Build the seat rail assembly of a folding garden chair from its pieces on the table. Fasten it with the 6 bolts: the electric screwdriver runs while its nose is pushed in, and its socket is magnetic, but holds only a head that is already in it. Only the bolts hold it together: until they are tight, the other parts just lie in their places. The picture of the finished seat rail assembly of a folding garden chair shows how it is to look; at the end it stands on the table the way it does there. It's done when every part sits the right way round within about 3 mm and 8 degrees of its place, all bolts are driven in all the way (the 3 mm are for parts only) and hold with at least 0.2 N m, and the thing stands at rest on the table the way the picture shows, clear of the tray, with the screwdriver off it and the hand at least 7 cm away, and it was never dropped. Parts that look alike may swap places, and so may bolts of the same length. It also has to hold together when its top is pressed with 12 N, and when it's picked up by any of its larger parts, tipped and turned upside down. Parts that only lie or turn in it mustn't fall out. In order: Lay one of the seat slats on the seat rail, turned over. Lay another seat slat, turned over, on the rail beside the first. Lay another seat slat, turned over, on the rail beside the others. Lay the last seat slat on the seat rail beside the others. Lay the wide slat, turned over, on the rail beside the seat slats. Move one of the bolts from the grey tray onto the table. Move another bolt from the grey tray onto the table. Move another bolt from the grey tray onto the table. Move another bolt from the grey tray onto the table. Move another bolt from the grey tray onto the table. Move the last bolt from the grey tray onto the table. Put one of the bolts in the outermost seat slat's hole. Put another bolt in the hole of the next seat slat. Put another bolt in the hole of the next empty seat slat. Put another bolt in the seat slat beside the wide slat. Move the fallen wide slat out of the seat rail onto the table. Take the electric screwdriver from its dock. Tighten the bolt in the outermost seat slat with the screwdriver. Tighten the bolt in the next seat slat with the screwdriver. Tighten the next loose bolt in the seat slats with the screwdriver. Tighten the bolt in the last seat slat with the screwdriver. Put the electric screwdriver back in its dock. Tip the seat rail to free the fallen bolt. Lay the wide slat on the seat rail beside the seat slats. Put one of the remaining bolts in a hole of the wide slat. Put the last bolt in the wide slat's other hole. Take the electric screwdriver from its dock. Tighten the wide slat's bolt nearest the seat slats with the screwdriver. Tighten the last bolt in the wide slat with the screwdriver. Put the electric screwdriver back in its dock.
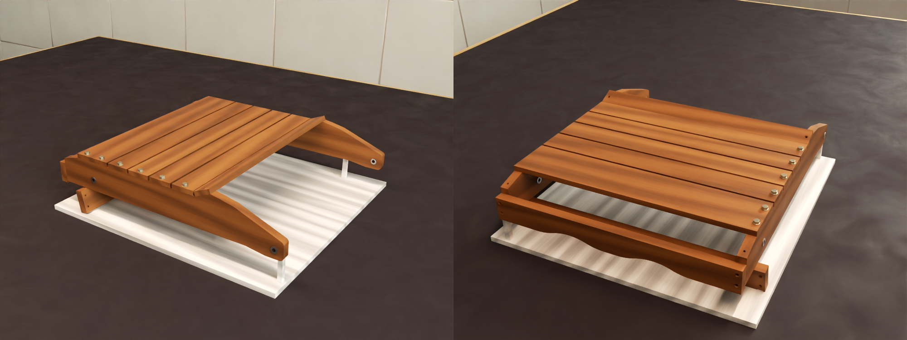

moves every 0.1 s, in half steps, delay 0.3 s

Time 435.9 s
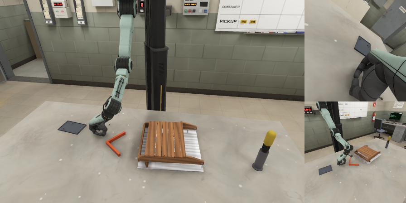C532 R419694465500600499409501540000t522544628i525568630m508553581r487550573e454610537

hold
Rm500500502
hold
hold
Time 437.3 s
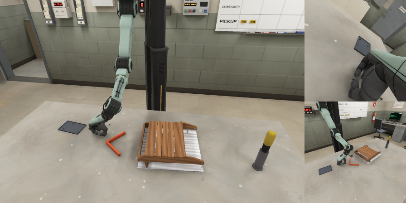C532 R419693465500600499409501540003t522540628i524572630m508552590r487548580e454610537

R410496526495480503500
R410498526493480505500
R411498528493482505500
R411496528493482505500
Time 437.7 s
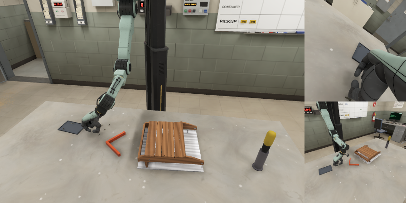C532 R405690469499600496405500531003t522540628i524572630m508552590r487548580e450618547

R412496527493480505500
R412496527495480506500
R412496527494482508500
R420496523493484505500
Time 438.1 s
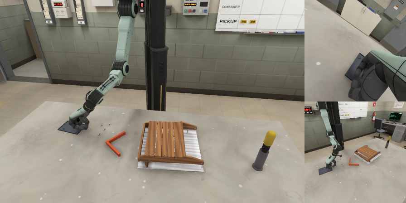C532 R385689474498600492401499517003t522540628i524572630m508552590r487548580e444624558

R435498520495486503500
R455498515496490505500
R473500509
R488500503499498502500
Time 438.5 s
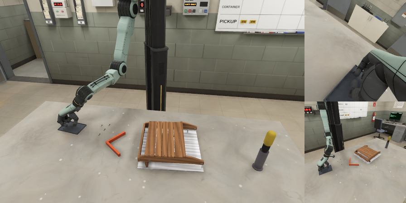C532 R368689480496599488400496504003t522540628i524572630m508552590r487548580e439626565

R497500500
hold
hold
hold
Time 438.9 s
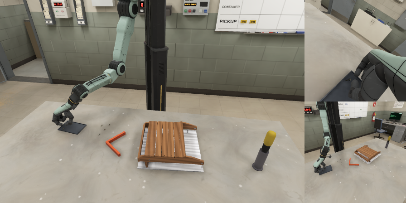C532 R359688482495599486400495498003t522540628i524572630m508552590r487548580e436627567

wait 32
R500502497
R500508490500498500500
R502514484500496500500
R502518484500496500500
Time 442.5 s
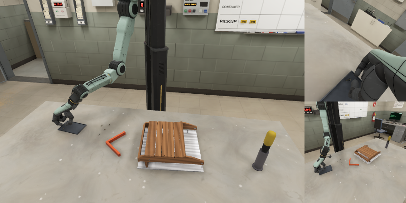C532 R359688482495599485400495498003t522540628i524572630m508552590r487548580e437627567

R502518488500496500500
R499514494
R500510500
R500504500497500500500
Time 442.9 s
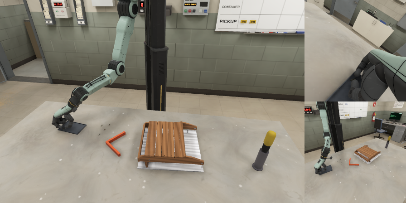C532 R359692479495599485400495495003t522540628i524572630m508552590r487548580e436625565

Ri500500501
hold
hold
Rt500501500i500499501
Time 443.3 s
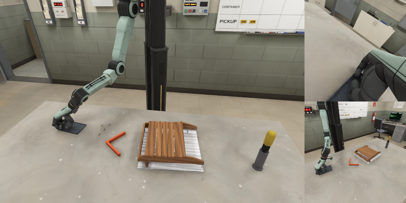C532 R359693478495599484400494494003t522540628i524572630m508552590r487548580e435625565

Rt500505500i500496501
hold
Rt500504500i500495500
Rt500503500i500495500
Rt500503500
Rt500503500i500496500
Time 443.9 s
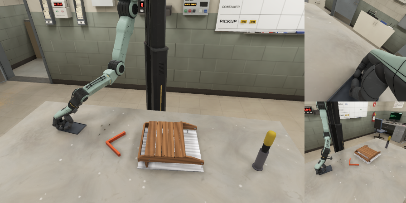C532 R359693478495599484400494494000t522544628i524568630m508552590r487548580e435625565

Rt500499500i500499500
Rt501502499i501497499m500500498r500500498
Rt501503498i501496498m500499496r500500496
hold
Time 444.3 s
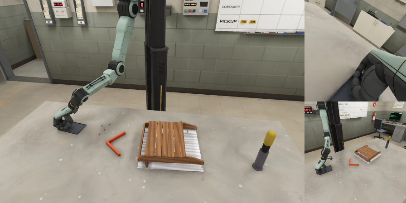C532 R359694478495599484400494494000t522547629i525564631m508552589r487548580e435625565

Rm500500496r500500496
Rm500500496r500500497
Rm500500496r500500497
R500494500m500500496r500501497
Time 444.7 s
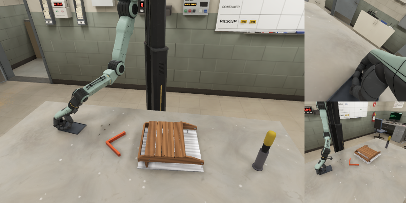C532 R359694479495599484400494494000t523547628i525563630m508551586r487548576e435625565

R500484500r500501497
R500478500m500501498
R500478500m500501498r500501498
R499484502m500501498
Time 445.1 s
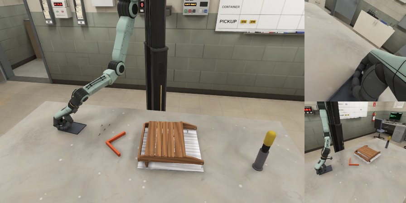C532 R359693478495599484400494494000t523547628i525563630m508552580r487549572e436625565

Rm500501499r500501499
R500498500
hold
hold
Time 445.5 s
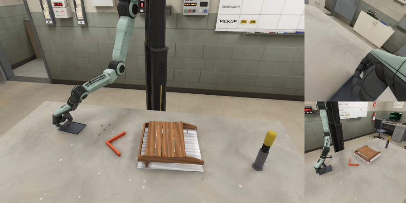C532 R359689479495599484400494494000t523547628i525563630m508553578r487550570e436626566

hold
Rt500503499
R513500500501504498500
R530500498503508500500
R555502495504514498500
R581504495507520495500
R593502492507524495500
